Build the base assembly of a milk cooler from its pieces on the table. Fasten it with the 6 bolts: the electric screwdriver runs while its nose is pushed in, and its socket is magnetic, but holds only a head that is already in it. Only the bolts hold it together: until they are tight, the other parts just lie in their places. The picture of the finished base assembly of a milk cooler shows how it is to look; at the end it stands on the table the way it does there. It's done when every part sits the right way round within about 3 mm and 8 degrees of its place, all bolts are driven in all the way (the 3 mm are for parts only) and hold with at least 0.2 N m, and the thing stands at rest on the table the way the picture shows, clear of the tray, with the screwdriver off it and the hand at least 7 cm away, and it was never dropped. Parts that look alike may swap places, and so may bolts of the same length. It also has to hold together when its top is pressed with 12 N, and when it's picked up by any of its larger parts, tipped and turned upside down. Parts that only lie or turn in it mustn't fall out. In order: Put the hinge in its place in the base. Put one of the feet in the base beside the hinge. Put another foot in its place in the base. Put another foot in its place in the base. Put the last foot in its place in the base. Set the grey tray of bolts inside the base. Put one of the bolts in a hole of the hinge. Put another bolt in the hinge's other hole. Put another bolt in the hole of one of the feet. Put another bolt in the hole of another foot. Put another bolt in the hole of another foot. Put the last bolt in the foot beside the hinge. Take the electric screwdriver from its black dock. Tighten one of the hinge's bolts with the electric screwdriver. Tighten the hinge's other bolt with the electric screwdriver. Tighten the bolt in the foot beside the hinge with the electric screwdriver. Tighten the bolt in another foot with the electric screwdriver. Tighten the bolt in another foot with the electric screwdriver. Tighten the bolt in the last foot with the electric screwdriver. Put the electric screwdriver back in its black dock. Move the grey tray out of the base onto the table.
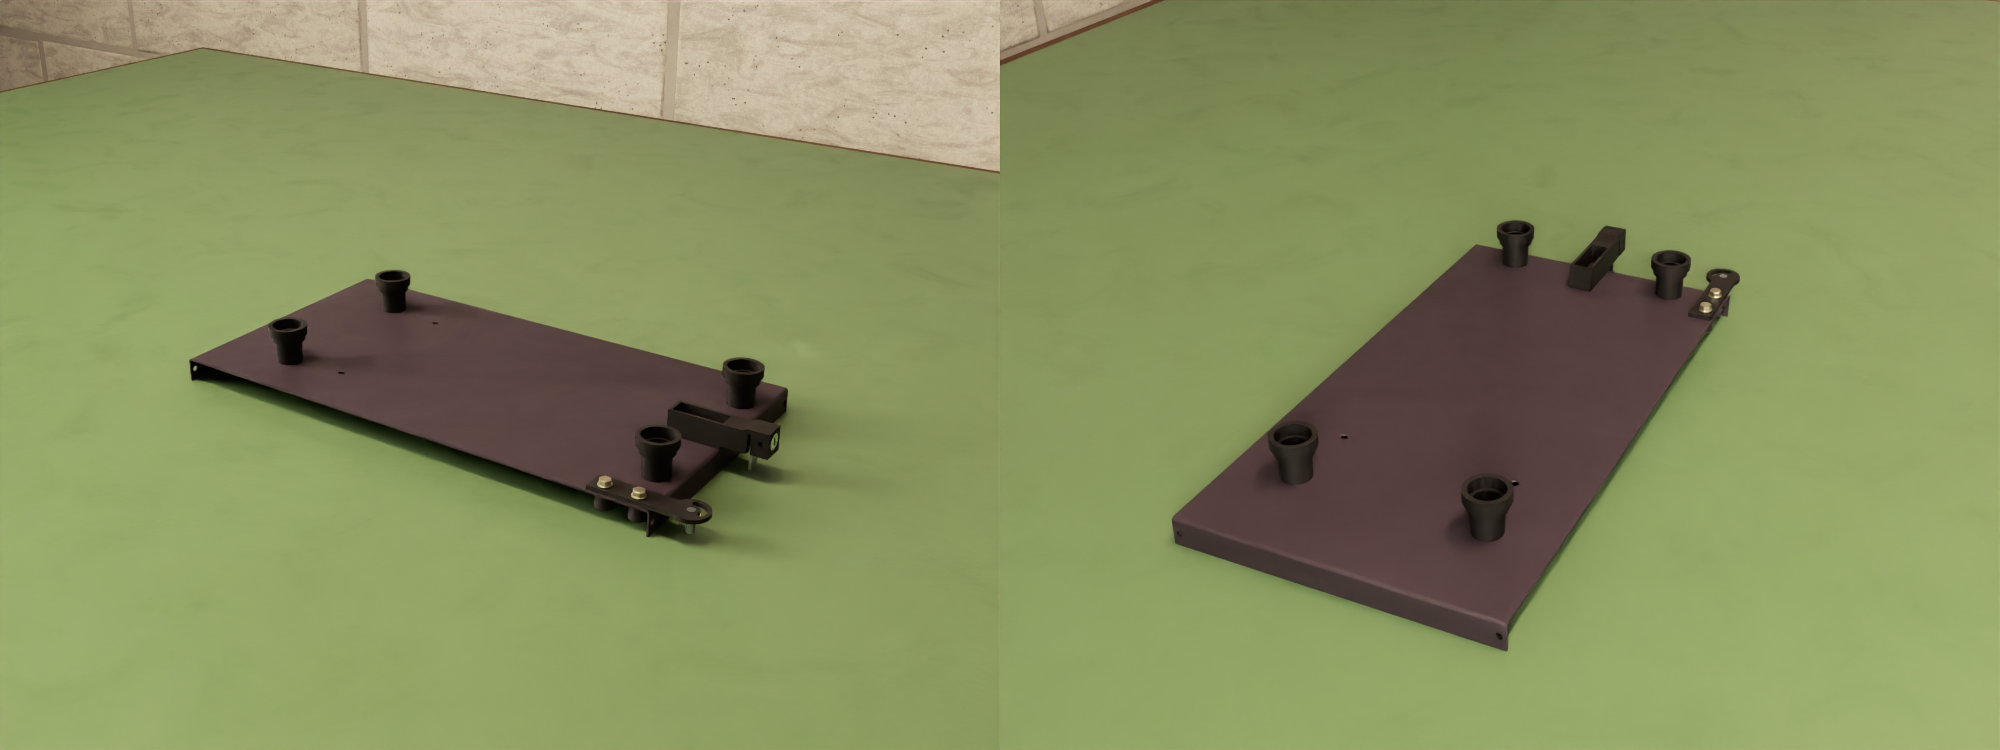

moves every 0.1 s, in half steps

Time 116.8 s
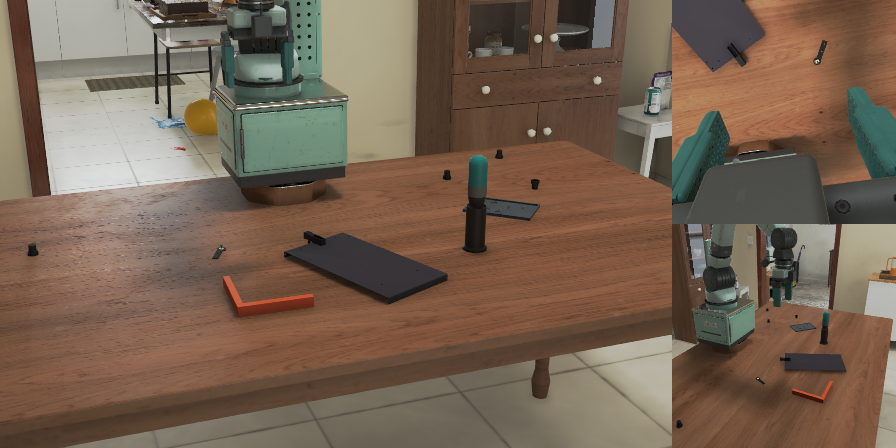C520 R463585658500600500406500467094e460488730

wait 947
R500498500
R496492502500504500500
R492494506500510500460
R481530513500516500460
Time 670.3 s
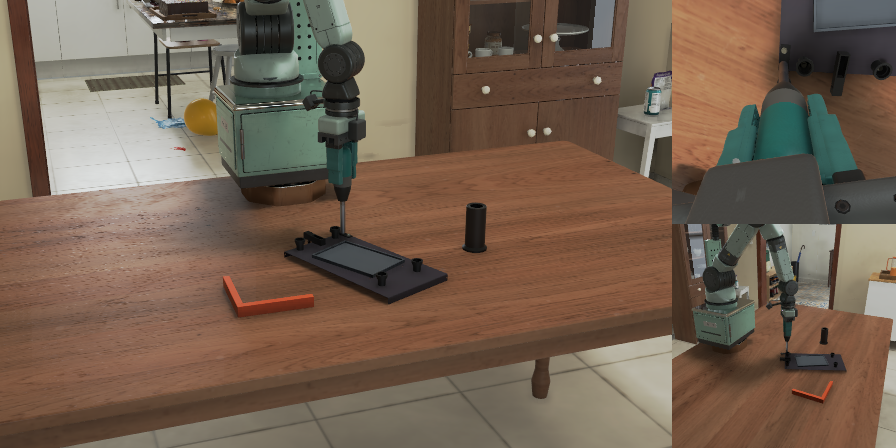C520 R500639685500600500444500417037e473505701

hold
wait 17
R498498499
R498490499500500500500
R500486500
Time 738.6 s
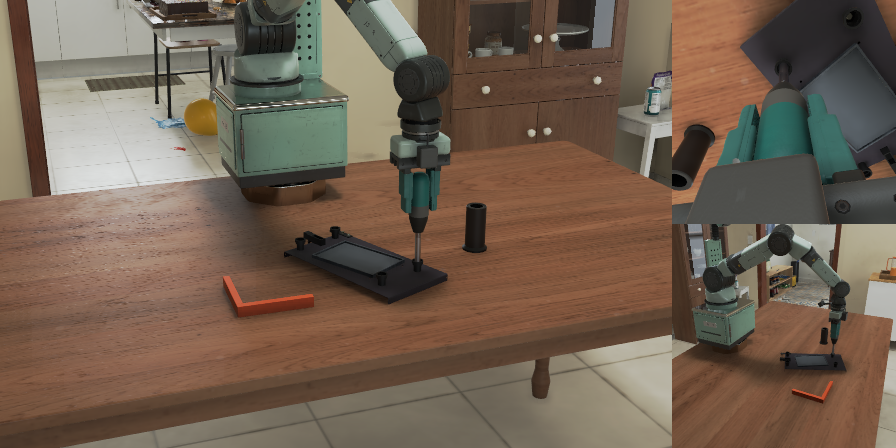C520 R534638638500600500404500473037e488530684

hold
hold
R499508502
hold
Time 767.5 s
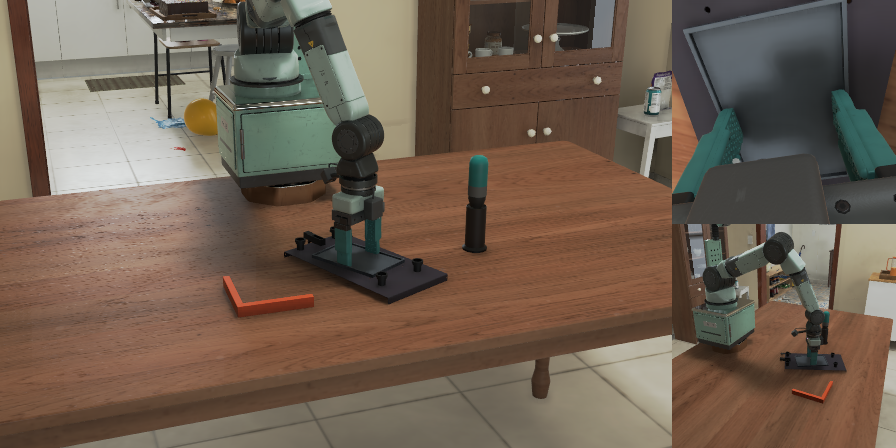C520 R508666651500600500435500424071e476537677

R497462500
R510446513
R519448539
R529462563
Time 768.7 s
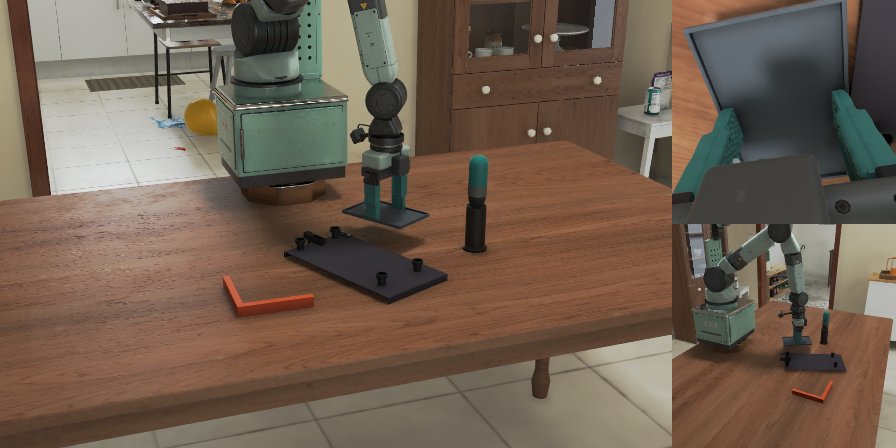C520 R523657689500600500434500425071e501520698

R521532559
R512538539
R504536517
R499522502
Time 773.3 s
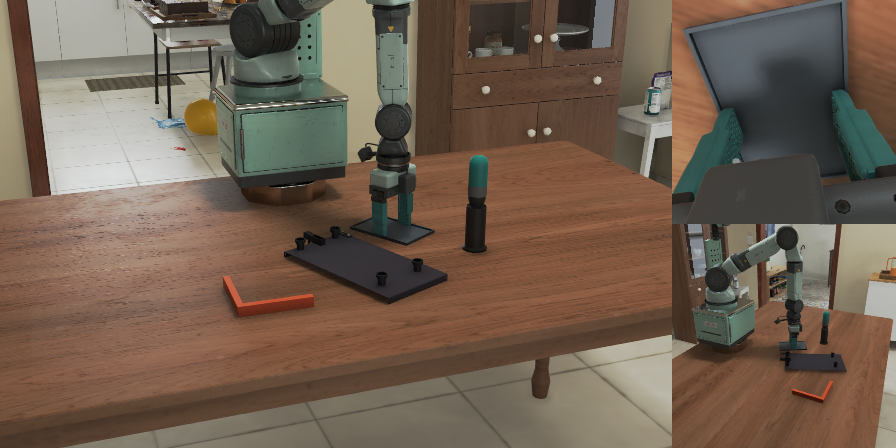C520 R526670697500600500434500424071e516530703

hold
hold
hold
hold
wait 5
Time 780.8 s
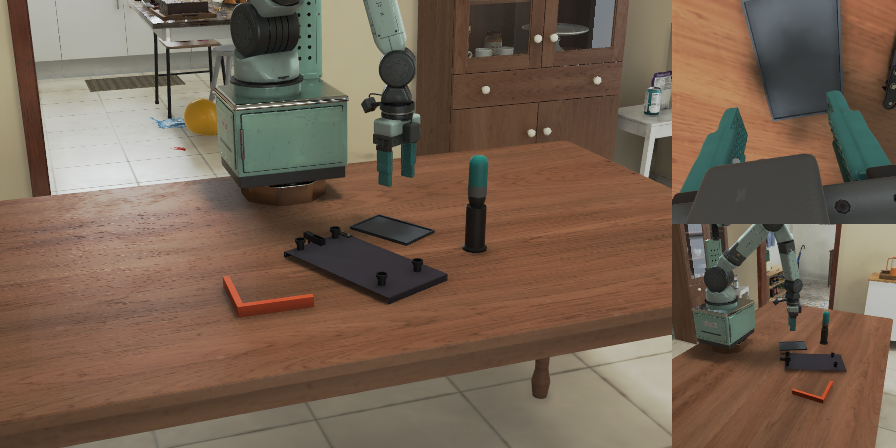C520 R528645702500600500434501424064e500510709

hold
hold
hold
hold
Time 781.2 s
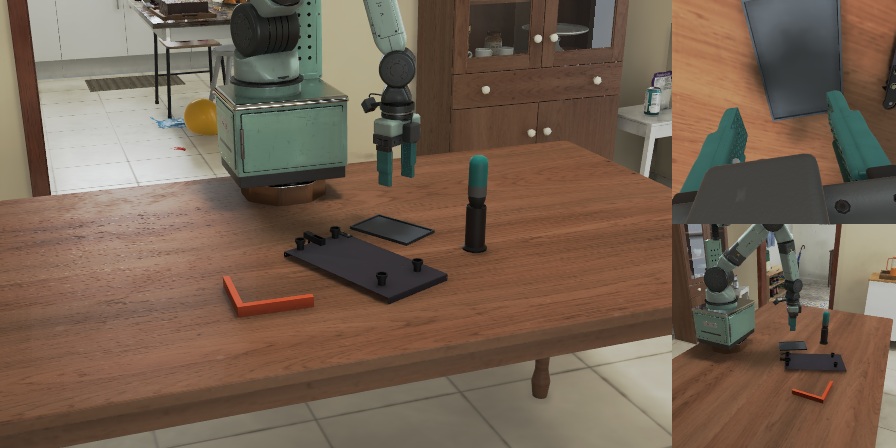C520 R528645702500600500434501424064e500510709

done
